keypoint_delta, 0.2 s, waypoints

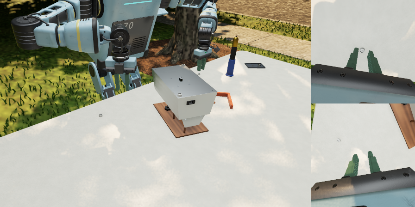R -126 453 901, 0 100 0, 100 0 -8, 26. L 281 574 1409, 0 100 0, -75 0 -66, 25. Base. Camera 620, 1 51 86, 100 -1 0

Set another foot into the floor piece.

R463533517500500500500500500 L500500499500500502500500502 B500500500
